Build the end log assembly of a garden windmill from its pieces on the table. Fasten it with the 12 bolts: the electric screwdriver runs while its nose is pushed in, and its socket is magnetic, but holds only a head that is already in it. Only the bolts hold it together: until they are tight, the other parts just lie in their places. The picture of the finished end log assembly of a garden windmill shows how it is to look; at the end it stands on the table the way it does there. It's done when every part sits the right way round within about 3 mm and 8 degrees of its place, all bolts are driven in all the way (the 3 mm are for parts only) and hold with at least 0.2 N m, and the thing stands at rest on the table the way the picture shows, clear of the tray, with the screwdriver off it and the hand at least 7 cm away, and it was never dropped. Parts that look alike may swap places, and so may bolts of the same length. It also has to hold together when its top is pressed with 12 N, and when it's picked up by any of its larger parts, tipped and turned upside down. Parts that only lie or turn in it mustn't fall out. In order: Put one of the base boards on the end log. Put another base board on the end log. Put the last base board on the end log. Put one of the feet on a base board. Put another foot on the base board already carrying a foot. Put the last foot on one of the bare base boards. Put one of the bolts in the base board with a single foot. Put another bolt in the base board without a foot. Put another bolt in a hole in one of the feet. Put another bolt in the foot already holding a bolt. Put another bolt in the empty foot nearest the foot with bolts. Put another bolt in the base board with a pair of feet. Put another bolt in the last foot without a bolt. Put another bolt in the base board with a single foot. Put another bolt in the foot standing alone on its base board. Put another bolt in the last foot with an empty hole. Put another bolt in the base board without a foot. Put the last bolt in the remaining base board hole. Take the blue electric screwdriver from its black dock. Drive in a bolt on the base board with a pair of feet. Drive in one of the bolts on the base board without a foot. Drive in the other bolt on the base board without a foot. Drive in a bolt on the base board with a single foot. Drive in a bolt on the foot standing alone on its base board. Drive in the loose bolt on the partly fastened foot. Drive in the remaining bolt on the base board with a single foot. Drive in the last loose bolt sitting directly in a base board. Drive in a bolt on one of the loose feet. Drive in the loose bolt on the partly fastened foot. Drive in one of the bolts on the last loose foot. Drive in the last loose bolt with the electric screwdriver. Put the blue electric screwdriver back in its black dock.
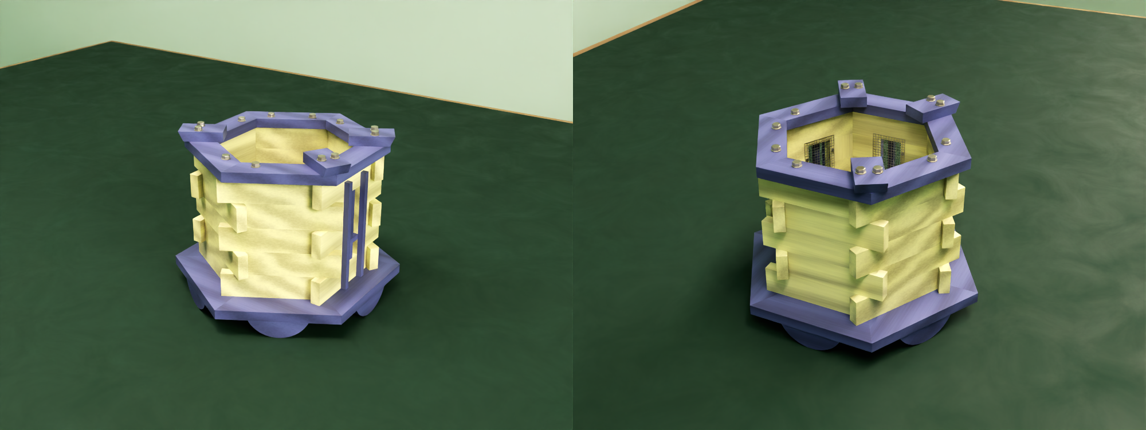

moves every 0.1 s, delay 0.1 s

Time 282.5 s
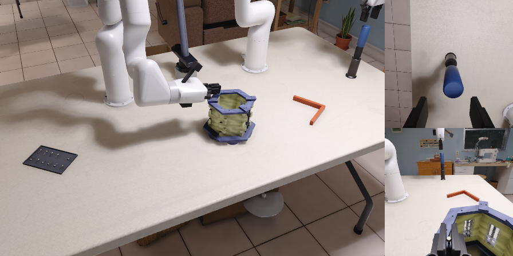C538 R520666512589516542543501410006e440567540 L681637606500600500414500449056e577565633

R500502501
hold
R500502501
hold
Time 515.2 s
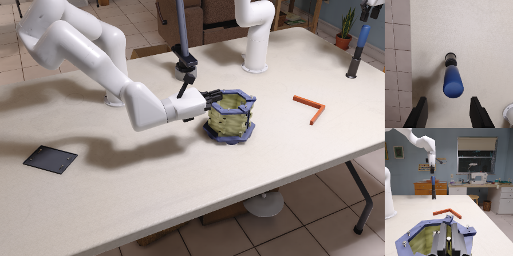C538 R520660489591493540540500408006e391595502 L681637606500600500414500449056e577565632

R501508501
hold
hold
hold
hold
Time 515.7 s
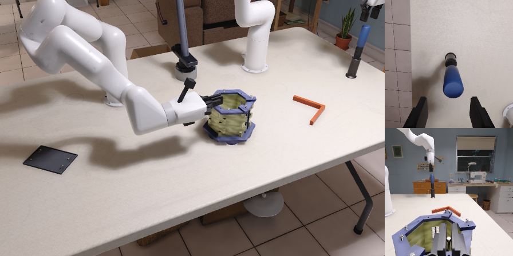C538 R520662489591493540540500408006e392597499 L681637606500600500414500449056e577565633

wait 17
R500501500
R499502500
R499504500501500500500
R500505500
R500506501
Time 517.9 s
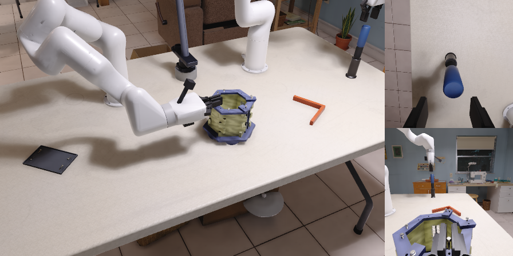C538 R520664489591493540540501408006e392598499 L681637606500600500414500449056e577565633

R500505501
R500504500
R501503500
R500503499
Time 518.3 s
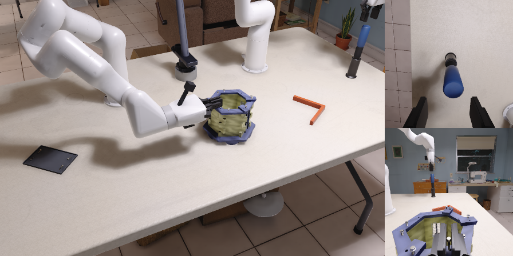C538 R520665490591493540540501408006e392599498 L681637606500600500414500449056e577565632

R500503500
R500504500
R500499500
hold
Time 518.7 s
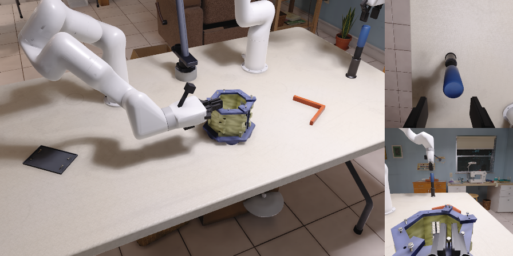C538 R520667489592493540540501408006e392600497 L681637606500600500414500449056e577565633

hold
hold
hold
hold
